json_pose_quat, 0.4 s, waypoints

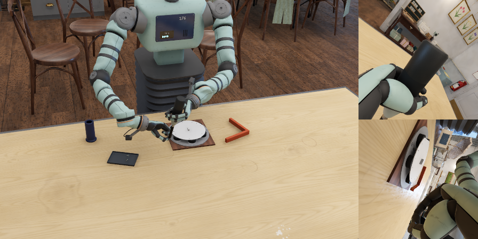R 566 -150 85, 66 56 -50, -64 77 0, 0, tips 15 33 90, 16 44 92, 6 36 59. L 587 -166 219, 3 -100 -3, -96 -4 27, 0, tips 12 -36 103, 19 -49 103, 4 -42 103. Base. Camera 1899 -515 1050, -81 24 -53, 28 96 2
{"right": {"position": [0.566, -0.150, 0.085], "rotation": [0.468, -0.295, 0.815, 0.172], "gripper": 0.000, "thumb": [0.015, 0.033, 0.090], "index": [0.016, 0.044, 0.092], "middle": [0.006, 0.036, 0.059]}, "left": {"position": [0.587, -0.166, 0.219], "rotation": [0.547, 0.579, -0.426, 0.429], "gripper": 0.000, "thumb": [0.012, -0.036, 0.103], "index": [0.019, -0.049, 0.103], "middle": [0.004, -0.042, 0.103]}, "base": [0.000, 0.000, 0.000]}

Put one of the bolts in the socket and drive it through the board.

{"right": {"position": [0.565, -0.148, 0.086], "thumb": [0.015, 0.034, 0.091], "index": [0.016, 0.042, 0.091], "middle": [0.005, 0.036, 0.059]}, "left": {"position": [0.587, -0.166, 0.220], "rotation": [0.546, 0.580, -0.427, 0.429], "thumb": [0.013, -0.046, 0.099], "index": [0.019, -0.046, 0.102], "middle": [0.004, -0.039, 0.102]}}
